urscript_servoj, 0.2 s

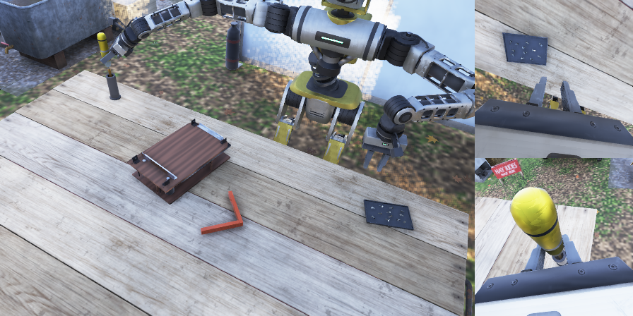R joints 105 97 -118 65 53 -40 56, 327 -831 191, 32 -70 -64, -91 -42 0, 34. L joints 85 62 -86 114 -92 91 62, 401 260 182, 1 0 -100, 17 -99 0, 29. Torso joints 406. Base. Camera 1273 182 921, -66 -28 -70, -44 90 6
servoj([1.8362, 1.6969, -2.0547, 1.1353, 0.9254, -0.7009, 0.9758]) # right
rq_move(177) # right
servoj([1.4819, 1.0821, -1.4962, 1.9936, -1.6105, 1.5807, 1.0829]) # left
rq_move(187) # left
set_torso([0.406])
set_base([0.000, 0.000, 0.0000])

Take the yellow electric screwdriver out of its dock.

servoj([1.8654, 1.7262, -1.9469, 1.1688, 0.9226, -0.7980, 0.8813]) # right
rq_move(200) # right
servoj([1.4812, 1.0832, -1.4963, 1.9936, -1.6109, 1.5796, 1.0817]) # left
